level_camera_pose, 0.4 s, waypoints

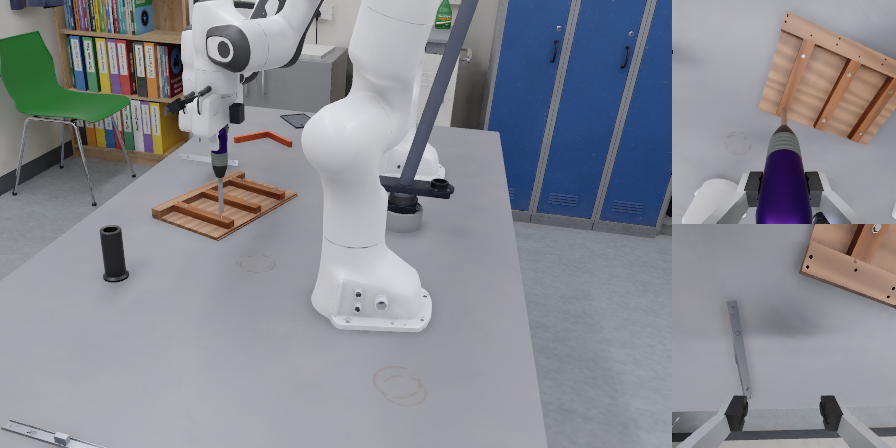R -335 526 1596, 0 100 0, -23 0 -97, 60. L -228 425 1252, 1 100 -1, 19 0 98, 35. Camera 632, 2 44 90, 100 -5 0
R416631649500600500477500403060 L443606563501600499519500598035

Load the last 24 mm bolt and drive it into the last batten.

L443607563501600499519500598000
